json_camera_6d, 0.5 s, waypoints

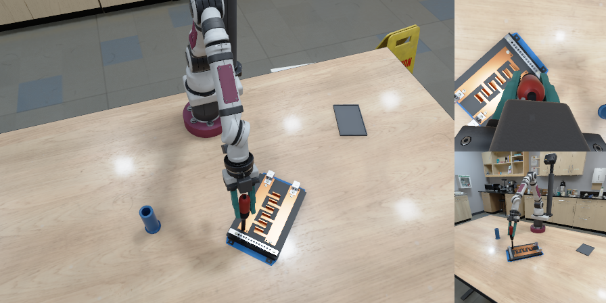R 46 154 899, 11 81 58, -96 24 -15, 30. Camera 972, -2 -59 -81
{"arm": {"position": [0.046, 0.154, 0.899], "rotation": [0.265, 0.533, -0.803, -0.957, 0.244, -0.154], "gripper": 0.030}}

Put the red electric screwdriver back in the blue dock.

{"arm": {"position": [0.046, 0.157, 0.902], "rotation": [0.275, 0.521, -0.808, -0.954, 0.249, -0.164], "gripper": 0.000}}
